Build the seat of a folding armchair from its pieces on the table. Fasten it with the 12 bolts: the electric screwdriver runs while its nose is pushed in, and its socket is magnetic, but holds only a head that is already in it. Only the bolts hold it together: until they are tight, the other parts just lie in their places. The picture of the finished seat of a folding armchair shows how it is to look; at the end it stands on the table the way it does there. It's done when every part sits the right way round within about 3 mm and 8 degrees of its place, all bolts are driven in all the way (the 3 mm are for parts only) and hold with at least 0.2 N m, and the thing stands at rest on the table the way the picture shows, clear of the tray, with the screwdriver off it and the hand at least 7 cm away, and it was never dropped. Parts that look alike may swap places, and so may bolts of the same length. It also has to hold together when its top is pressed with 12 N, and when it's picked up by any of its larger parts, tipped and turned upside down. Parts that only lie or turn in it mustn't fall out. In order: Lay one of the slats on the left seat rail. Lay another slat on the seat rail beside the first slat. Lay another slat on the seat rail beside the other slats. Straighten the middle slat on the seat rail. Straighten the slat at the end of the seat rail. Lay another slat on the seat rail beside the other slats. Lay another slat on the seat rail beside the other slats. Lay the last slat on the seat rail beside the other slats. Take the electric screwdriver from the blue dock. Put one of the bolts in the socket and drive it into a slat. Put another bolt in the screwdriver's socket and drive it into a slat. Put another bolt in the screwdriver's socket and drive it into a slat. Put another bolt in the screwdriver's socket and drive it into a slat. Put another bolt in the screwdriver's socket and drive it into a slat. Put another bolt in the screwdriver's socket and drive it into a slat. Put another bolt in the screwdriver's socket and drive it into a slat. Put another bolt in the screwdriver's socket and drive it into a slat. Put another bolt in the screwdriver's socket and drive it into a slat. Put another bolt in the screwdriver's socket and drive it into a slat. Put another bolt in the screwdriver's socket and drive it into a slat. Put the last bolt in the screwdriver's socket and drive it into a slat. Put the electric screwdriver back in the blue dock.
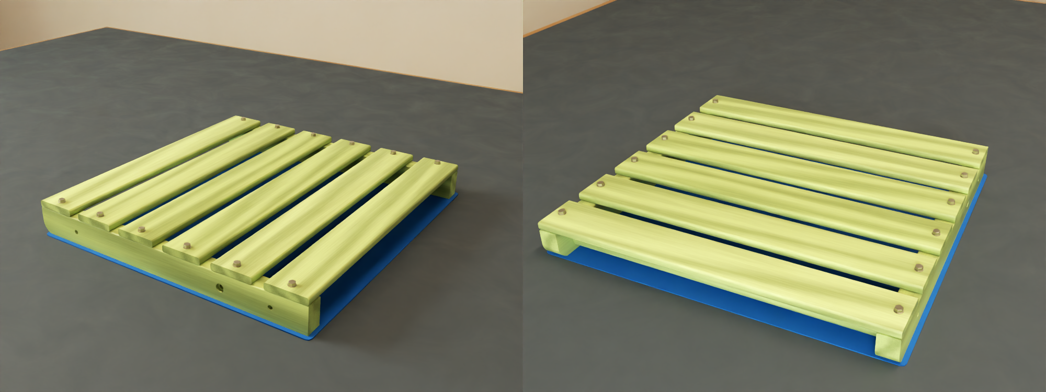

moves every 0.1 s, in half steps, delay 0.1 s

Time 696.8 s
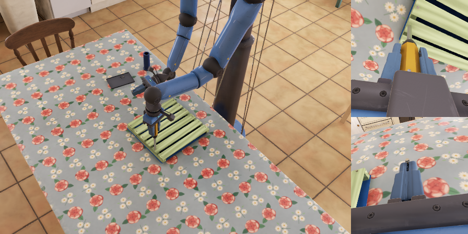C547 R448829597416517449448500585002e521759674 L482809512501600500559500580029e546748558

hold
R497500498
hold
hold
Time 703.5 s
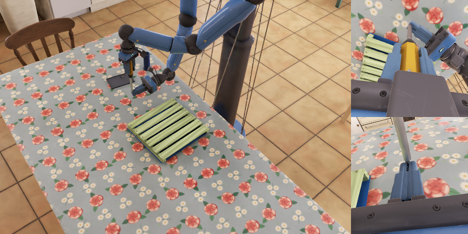C547 R447829596416517449448500585002e521759674 L447791597500600500560500580029e526740589

L501500498500488500500
L502500501500474500500
L502500501500466500500
L497500500500464500500
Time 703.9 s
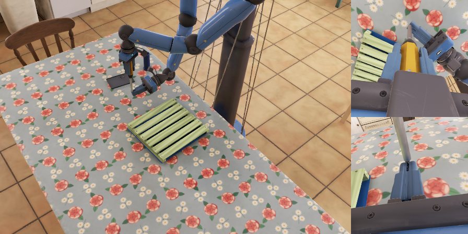C547 R447829596416518449448500585002e521759674 L447791597500600500545500589029e526740589

L498500499500464500500
L501498496500464500500
L504498495500464500500
L504500501500464500500
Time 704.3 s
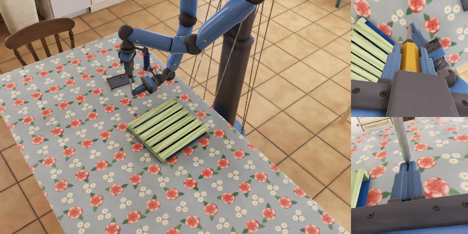C547 R447829596416518449448500585002e521759674 L447791596500600500519500598029e526740588

L503500502500464500500
L500500503500464500500
L499498502500464500500
L498498499500464500500
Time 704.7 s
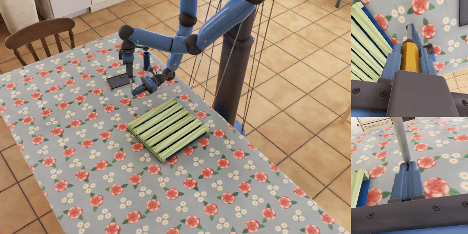C547 R447829596416518449448500585002e521759674 L447791596500600500494500600029e526740588

L498498499500464500500
L500500500500464500500
L500500500500464500500
L502498501500466500500
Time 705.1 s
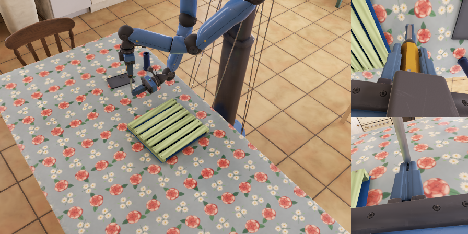C547 R447829596416517449448500585002e521759674 L447791596500600499464501593029e526740588

L502496501502464501500
L500498500502464501500
L500498500500464500500
L500496500500464500500
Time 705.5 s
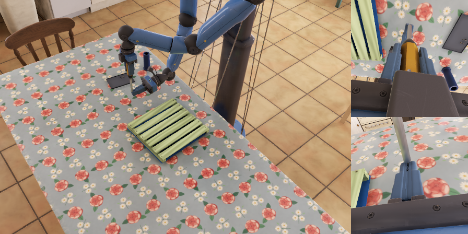C547 R447829596416517449448500585002e521759674 L447791596500600500440501580029e526740588

L502496501500464503500
L503496500502466501500
L500496500500476500500
L500496500500490500500
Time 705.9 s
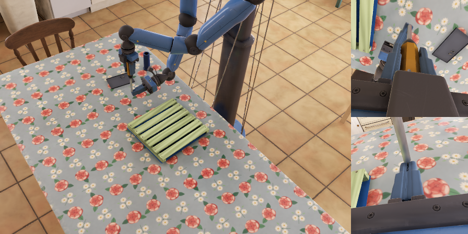C547 R447829596416517449448500585001e521759674 L447791596500600500422500563029e526740588

hold
hold
hold
hold
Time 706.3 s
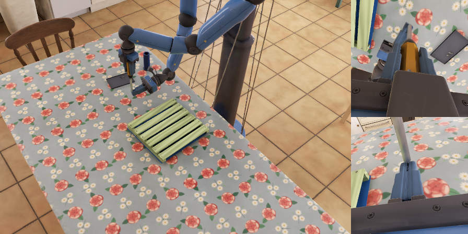C547 R447829596416517449448500585001e521759674 L447791596500600500422500562029e526740588

hold
hold
hold
hold
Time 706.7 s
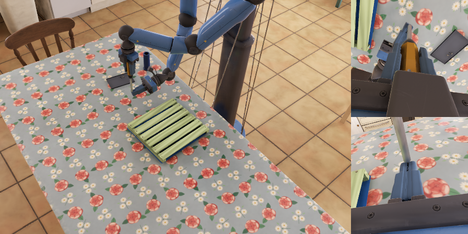C547 R447829596416517449448500585001e521759674 L447791596500600500422500562029e526740588

hold
hold
hold
hold
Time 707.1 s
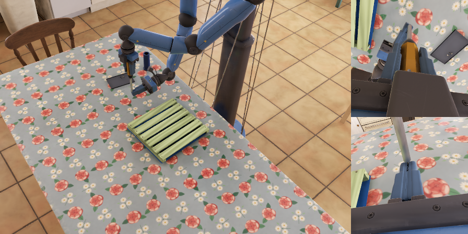C547 R447829596416517449448500585001e521759674 L447791596500600500422500562029e526740588

R502500501500500500514
R502500501500500500508
hold
R500500500
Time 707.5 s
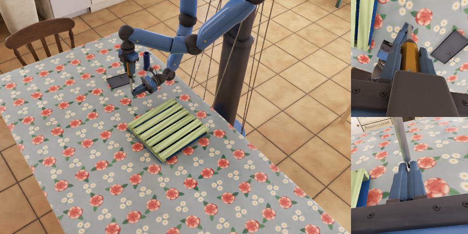C547 R447829597416517449448500585008e521759674 L447791596500600500422500562029e526740588

hold
hold
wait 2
R503500502
R517506510
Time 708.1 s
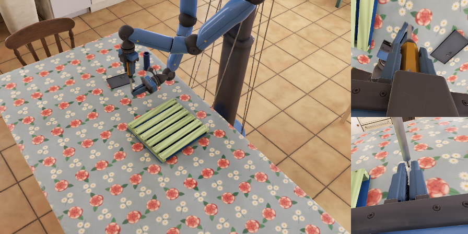C547 R447829597416517449448500585009e521759674 L447791596500600500422500563029e526740588

R524510521494504498500 L506500499
R511506528479518494500 L526502492
R494500531464530491500 L549504482
R484498531455538486500 L572506471
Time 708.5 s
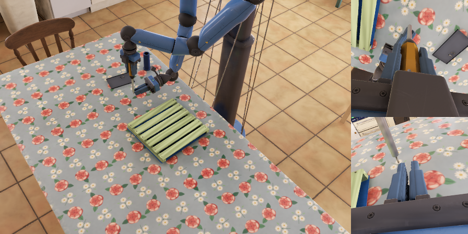C547 R450831601412515455456511589009e521759675 L451792595500600500422500562029e528742588

R482500534452540484500 L589508464
R484500535451542486500 L594508461
R484500535450542487500 L596508459
R482502537450542487500 L596510462
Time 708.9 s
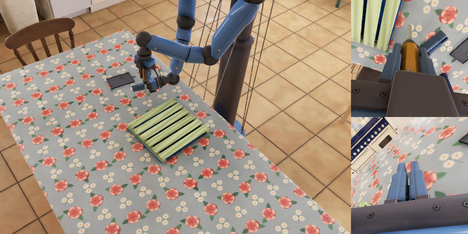C547 R446831610403513481491553585009e517760667 L472794586499600500422499563029e550754584

R482504537451542488500 L596510462
R484502535451544488500 L596508462
R486502535450544490500 L596508462
R486502535450542493500 L597510460
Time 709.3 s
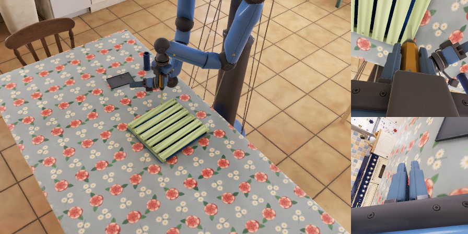C547 R442832618402519507520580556009e516759662 L494796577499600500422500563029e571759582

R486502535452542494500 L597510460
R488504536452544494500 L594510461
R489504534451544496500 L594510461
R489504534451544498500 L595510463
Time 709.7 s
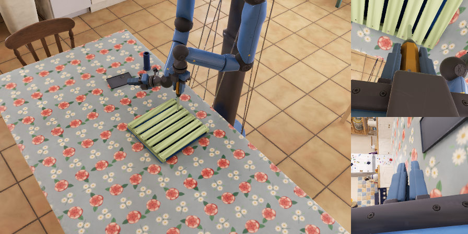C547 R439832625409530529535593514009e515759661 L515798568499600500422499563029e591759585

R489504534450544500500 L595510466
R489504532452546501500 L590512467
R489506532454546501500 L580514470
R489506532456546502500 L549516482
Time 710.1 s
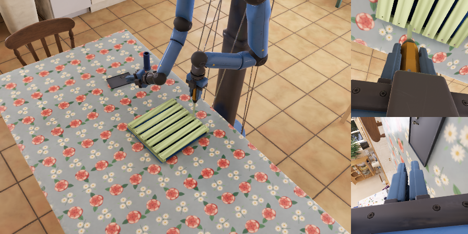C547 R436833633422544545532589467009e513759661 L534801561499600500422499562029e606756594

R489506532455548504500 L519516492
R490506530455550504500 L504510495
R488506529458550503500 L500502497
R490506527459550504500 L501498498
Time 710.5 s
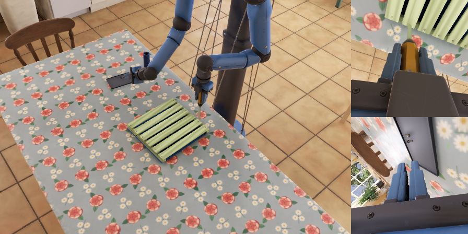C547 R434835640440560553509571431009e512759661 L537803560500600500422500563029e608755596

R492504527459550504500
R491504528459550504500
R491506528461552506500 L502500501
R490504527461552506500
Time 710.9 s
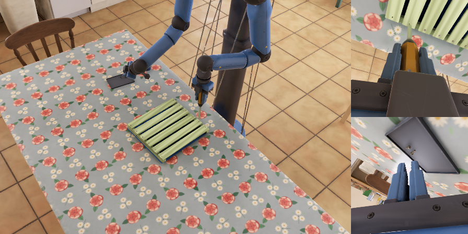C547 R431836646459575552476546415009e510759663 L537804560500600500422500562029e608755596

R488504526461552506500
R488506526462554504500
R489504524465554504500
R489502522465554504500
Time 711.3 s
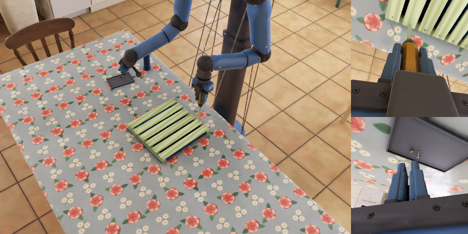C547 R429837652475588542440520423009e508759664 L537804560500600500422500563029e608755596

R489504522465552504500
R488508519468546503500
R491514516475538504500
R496520509485524504500
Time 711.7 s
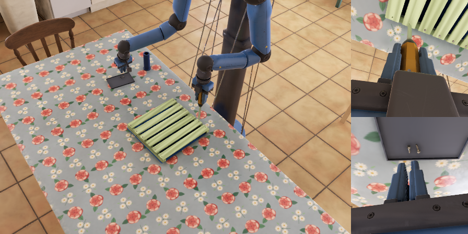C547 R426839656485595526416502446009e506759666 L537804560500600500422500563029e608755596

R498522503494510501500
R500512500
R500502500
hold
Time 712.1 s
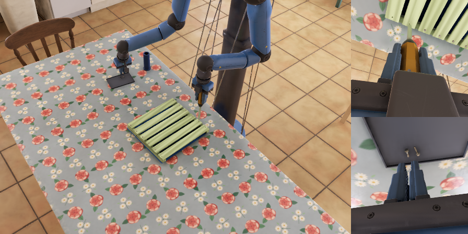C547 R426842657486596524413500450009e505758665 L537804560500600500422500563029e608755596

hold
hold
hold
hold
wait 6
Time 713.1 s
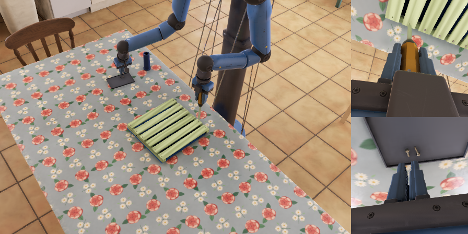C547 R426842657486596524414500450009e505758665 L537804560500600500422500563029e608755596

hold
hold
hold
hold
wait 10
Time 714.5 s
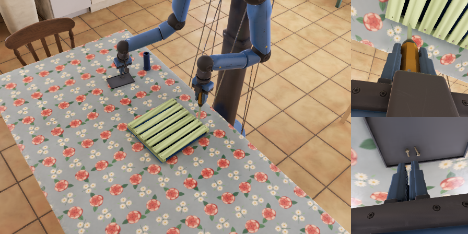C547 R426842657486596524414500450009e505758665 L537804560500600500422500563029e608755596

R501502498499498502507
R504510495499496502500 L500502500
R506518495500494500500
R504516495 L503502500
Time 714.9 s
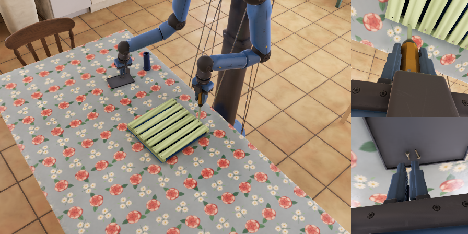C547 R427845656485596524415500447016e505759665 L537804560500600500422500563029e608755596

R502512497500498500500 L503504500
R500510500 L500504500
R499506502 L500504500
R500504500 L498506499
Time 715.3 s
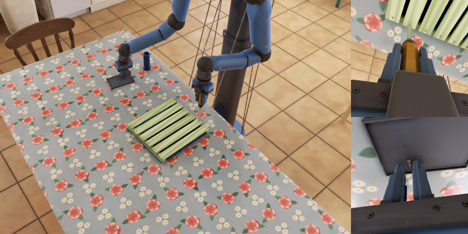C547 R427847656485596524416500446016e504758665 L537805560500600500422500562029e608755596

L498506499
R500502500 L501506498
R502500501500500500494 L503502500
R503500502 L500498503
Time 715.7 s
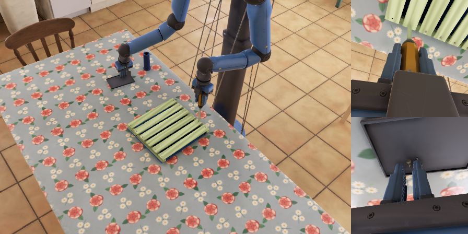C547 R427848655485596524416500446016e504758665 L537806559500600500422500563029e608755596

R505500504
R506500505 L498498499
R506500505 L498498496
R505500504 L502498497
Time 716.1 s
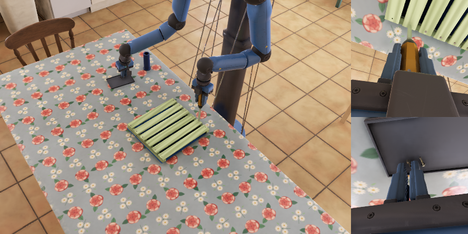C547 R428848656485596523416500447009e506759666 L537806559500600500422500563029e608755596

R502494504 L504498501
R499482504 L502498504
R498476503 L499498504
R495480506 L499498502
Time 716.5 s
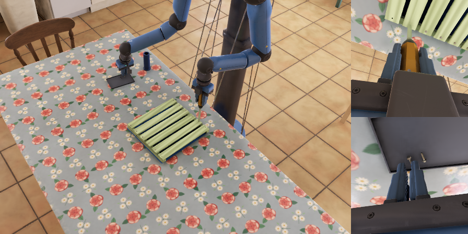C547 R428844657485596523416499446009e507759666 L537806560500600499422500562029e608755596

R495486506 L500498497
R495492504 L501500498
hold
hold
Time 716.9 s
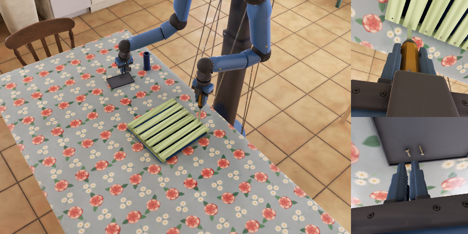C547 R427843658485596523416500447009e507759666 L537807559500600500422500562029e608755596

hold
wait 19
R500502500498496499500
R500512497492488494500 L502502501
R498520496487482490500 L502508501
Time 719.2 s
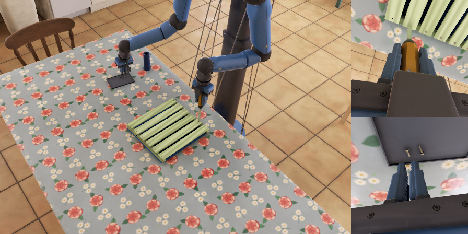C547 R427843658485596523416500445009e507759666 L538807559500600500422500562029e608755596

R498522496488484493500 L500510500
R497520498492488497500 L500512500
R497514498497494498500
R498508499 L501508498
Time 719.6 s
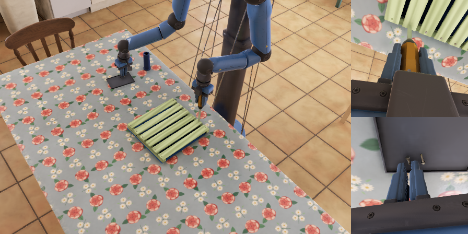C547 R427848657488598514423499436009e505758666 L537808559500600499422500562029e608755596

R501506498
R501504498 L500508500
R500504500
R500504500
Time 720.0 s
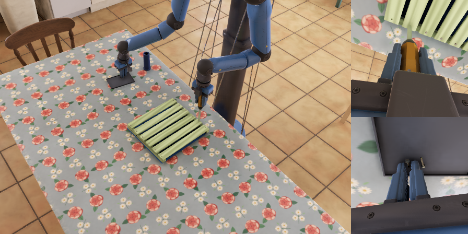C547 R427849657488598513423500436009e504758666 L537808559500600500422500562029e608755596

hold
hold
R500504500500500500491
hold
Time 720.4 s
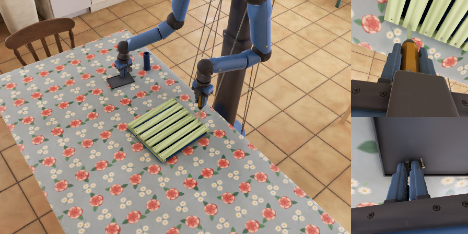C547 R427849657488598513423500436009e503758666 L537808559500600500422500562029e608755596

hold
R500504500
hold
hold
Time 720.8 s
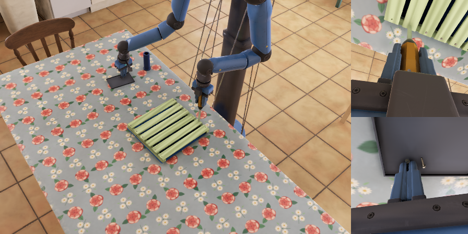C547 R427849657488598513423499436002e504758666 L537808559500600499422500562029e608755596

hold
L502506501
R501502498
R504500495 L500508500
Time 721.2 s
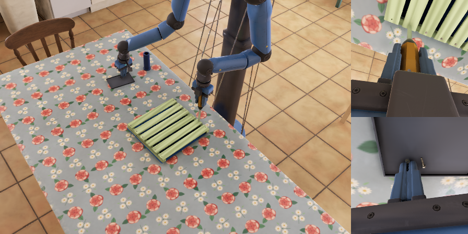C547 R427849657488598513423499436002e504758666 L538808560499600499422500562029e608755596

R506498495
R508500493
R506502492500500500515 L500506500
R504502495500500500508 L500508500
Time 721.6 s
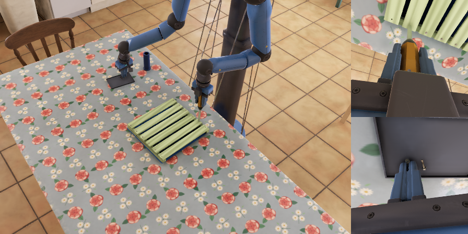C547 R428849656488598513423499436002e505758666 L537809559500600499422500562029e608755596

hold
hold
hold
hold
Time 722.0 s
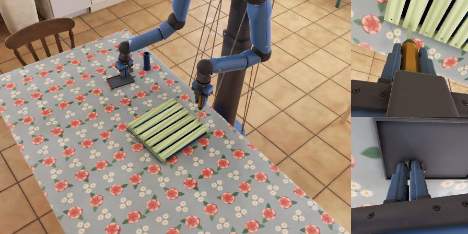C547 R428849656488598513423499436010e505758666 L537809559500600499422500562029e608755596

hold
hold
hold
hold
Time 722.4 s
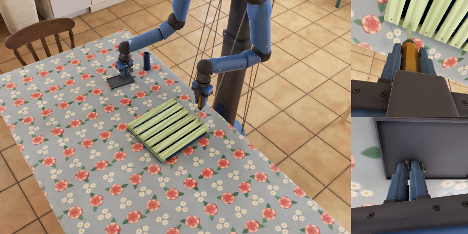C547 R428849656488598513423499436009e505758666 L537809559500600499422500562029e608755596

R500502500500500497500
R500502500496500495500 L502508501
R501502498492500494500
R501502498487500490500
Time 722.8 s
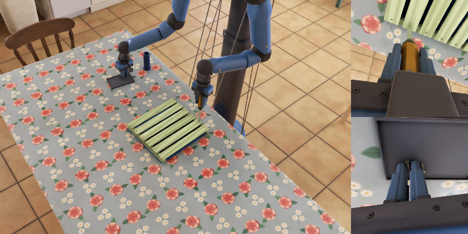C547 R428849656491599511423500436010e504758666 L537809560500600499422500562029e608755596

R500502500486500489500
R498500499490500493500
R498500499496500495500 L500508500
R498502499498500496500
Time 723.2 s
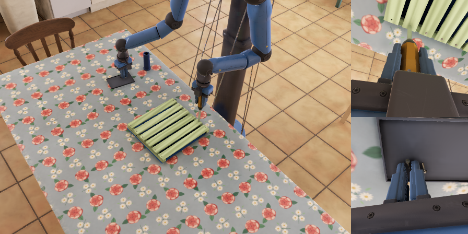C547 R428850655497600503423499436010e501758667 L537809560500600499422500562029e608755596

R500504500
R500504500
hold
hold
